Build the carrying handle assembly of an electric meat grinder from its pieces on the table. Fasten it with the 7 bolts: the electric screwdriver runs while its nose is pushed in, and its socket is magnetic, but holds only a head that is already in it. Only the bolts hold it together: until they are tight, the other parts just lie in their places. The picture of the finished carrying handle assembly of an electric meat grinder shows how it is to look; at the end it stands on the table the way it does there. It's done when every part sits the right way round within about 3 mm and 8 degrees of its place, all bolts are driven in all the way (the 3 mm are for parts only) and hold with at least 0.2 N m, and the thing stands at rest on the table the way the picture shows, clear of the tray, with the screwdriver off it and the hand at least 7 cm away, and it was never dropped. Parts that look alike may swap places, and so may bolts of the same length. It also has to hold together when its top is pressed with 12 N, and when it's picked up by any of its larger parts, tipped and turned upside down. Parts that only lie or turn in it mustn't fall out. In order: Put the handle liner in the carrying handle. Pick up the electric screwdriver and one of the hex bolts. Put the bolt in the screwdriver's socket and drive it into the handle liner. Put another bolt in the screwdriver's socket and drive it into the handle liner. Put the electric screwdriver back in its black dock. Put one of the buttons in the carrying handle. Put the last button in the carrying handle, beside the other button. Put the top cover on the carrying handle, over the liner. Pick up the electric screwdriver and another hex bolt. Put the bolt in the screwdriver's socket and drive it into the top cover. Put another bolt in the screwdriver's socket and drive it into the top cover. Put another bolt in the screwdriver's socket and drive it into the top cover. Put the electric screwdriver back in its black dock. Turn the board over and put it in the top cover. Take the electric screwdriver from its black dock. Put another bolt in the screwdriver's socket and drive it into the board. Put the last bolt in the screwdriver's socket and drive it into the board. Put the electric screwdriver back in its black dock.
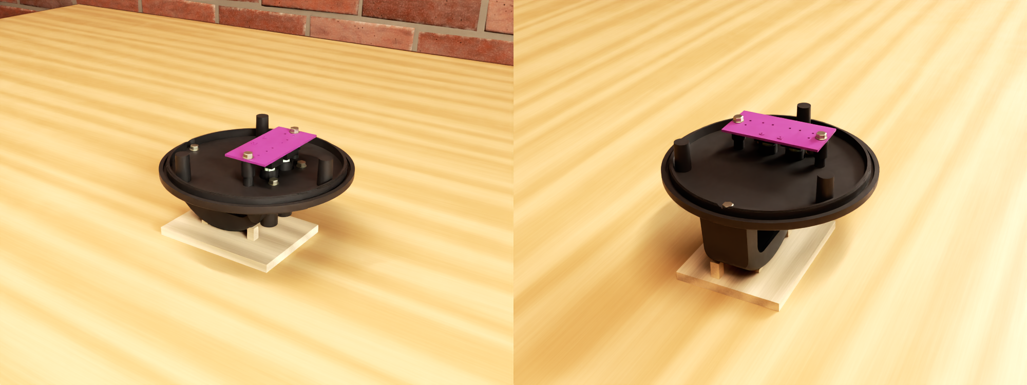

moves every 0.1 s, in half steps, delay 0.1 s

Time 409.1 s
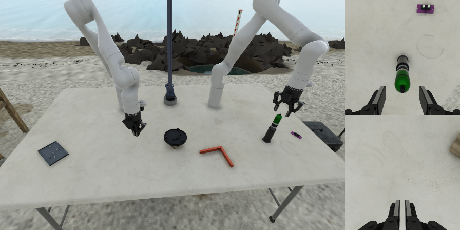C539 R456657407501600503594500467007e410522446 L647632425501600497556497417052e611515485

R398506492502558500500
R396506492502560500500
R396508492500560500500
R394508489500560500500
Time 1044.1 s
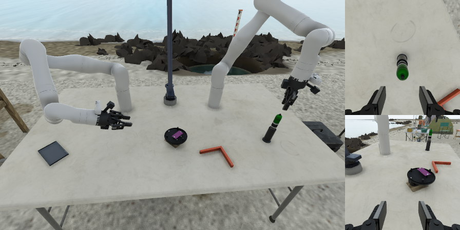C539 R448642413586538535539497408050e343566443 L647621425498600497456496411052e615515493

done
